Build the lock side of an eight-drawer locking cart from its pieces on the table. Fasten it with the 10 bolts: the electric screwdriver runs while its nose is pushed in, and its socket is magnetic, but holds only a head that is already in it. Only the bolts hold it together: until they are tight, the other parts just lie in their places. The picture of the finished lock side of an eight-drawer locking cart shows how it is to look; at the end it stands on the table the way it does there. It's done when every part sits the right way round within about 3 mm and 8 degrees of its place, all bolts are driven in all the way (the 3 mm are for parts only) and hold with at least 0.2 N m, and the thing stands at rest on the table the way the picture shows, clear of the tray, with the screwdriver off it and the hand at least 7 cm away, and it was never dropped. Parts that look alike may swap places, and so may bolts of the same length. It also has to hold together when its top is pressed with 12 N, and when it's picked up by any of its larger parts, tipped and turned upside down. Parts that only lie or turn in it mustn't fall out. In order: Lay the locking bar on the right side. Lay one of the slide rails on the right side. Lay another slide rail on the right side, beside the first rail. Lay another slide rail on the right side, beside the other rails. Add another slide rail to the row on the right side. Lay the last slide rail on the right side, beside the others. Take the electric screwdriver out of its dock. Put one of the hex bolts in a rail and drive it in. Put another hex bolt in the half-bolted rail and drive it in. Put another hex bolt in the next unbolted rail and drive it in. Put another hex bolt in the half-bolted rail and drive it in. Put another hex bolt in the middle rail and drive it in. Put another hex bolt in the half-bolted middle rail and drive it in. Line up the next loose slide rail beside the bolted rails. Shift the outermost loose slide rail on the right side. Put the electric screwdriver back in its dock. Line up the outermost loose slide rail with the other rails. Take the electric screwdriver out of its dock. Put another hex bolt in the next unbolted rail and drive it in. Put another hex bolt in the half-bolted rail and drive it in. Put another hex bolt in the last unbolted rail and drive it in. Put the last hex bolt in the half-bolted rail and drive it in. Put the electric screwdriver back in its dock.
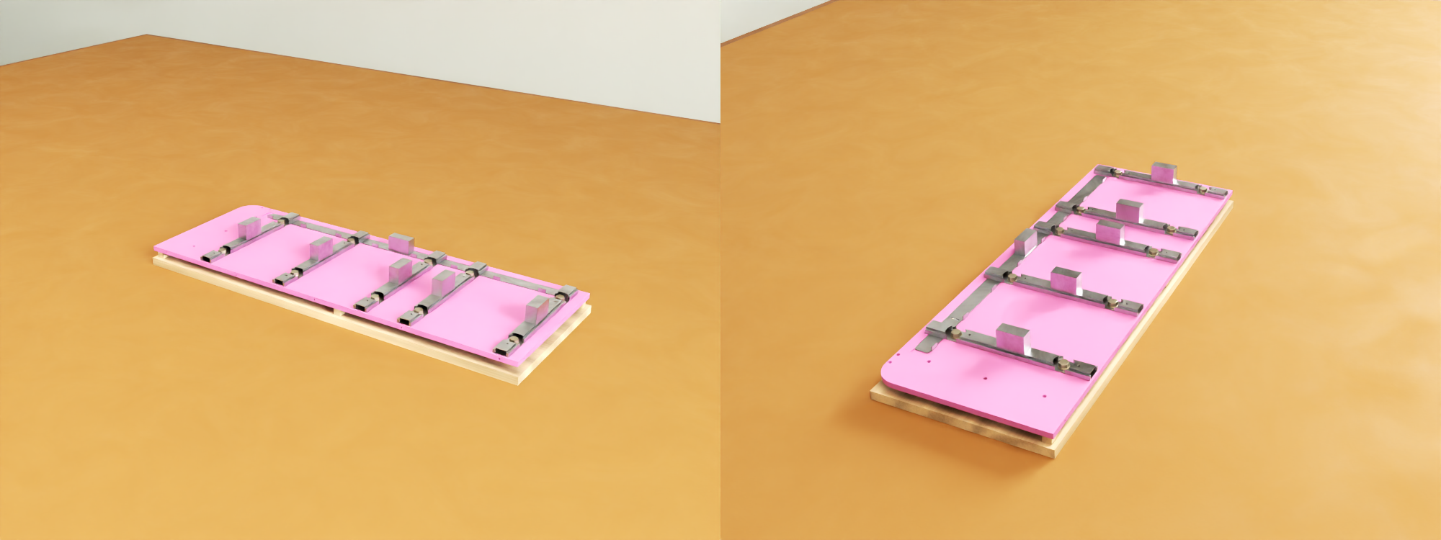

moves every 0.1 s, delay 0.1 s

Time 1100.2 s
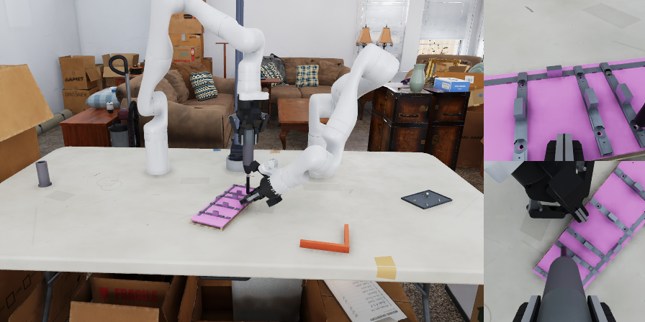C519 R509592565499600501403500475038e445482598 L505638548434560545556500583000e598528538

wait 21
R500500500
R500502500
R500504500
R500505500
R500505500
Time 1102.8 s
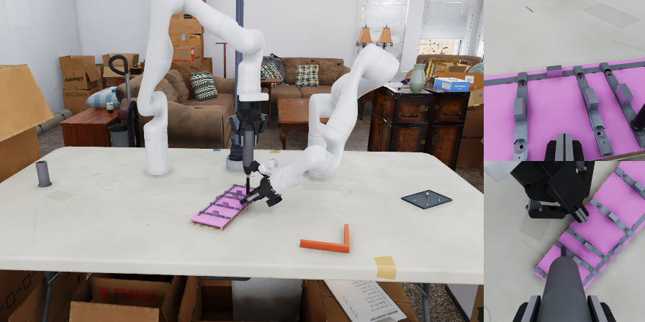C519 R509594565499600501403500475038e445482598 L505638548434560545556500583000e598528538

R500504500
R500505500
hold
hold
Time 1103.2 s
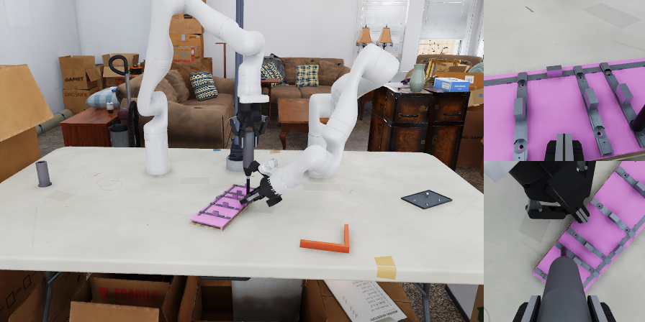C519 R509595565499600501403499475038e445482597 L505638548434560545556500583000e598528538

hold
hold
L501501500
hold
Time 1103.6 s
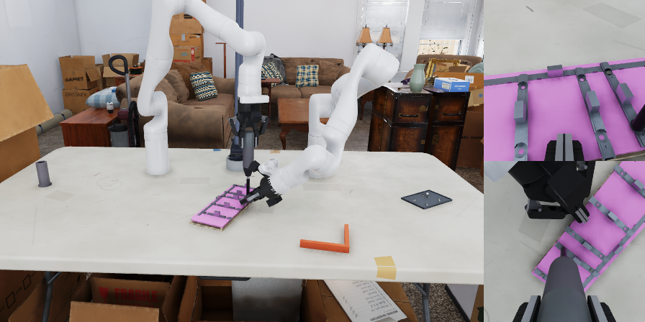C519 R509595565499600501403499475038e446483597 L505638547434560545556501583000e598528538

hold
hold
hold
hold
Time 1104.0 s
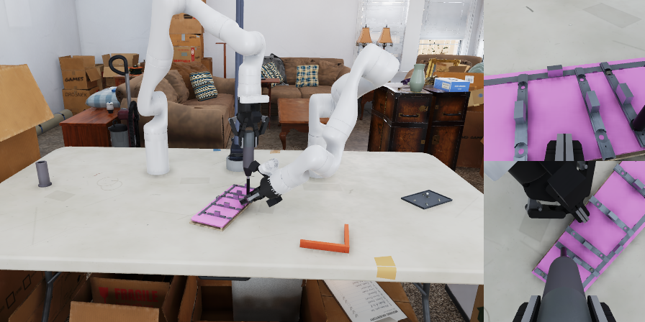C519 R509595565499600501403499475038e445483597 L505638547434560545556501583000e598528538

hold
hold
hold
hold
